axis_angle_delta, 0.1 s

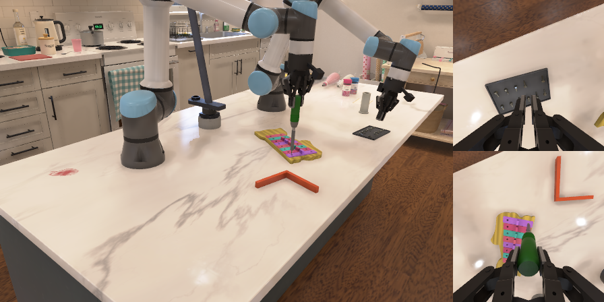R 456 -87 217, -1 0 -100, -32 -95 0, 29. L 616 365 91, -16 -17 -97, -34 -91 22, 9. Camera 979 -1115 516, -57 72 -39, 78 62 1

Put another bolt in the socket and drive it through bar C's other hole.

right position: 0.0 0.0 0.1; rotation: 0.97 -0.23 -0.05 0.1; gripper: 0.0
left position: 0.4 1.4 -0.3; rotation: 0.61 0.49 0.63 9.6; gripper: 1.0
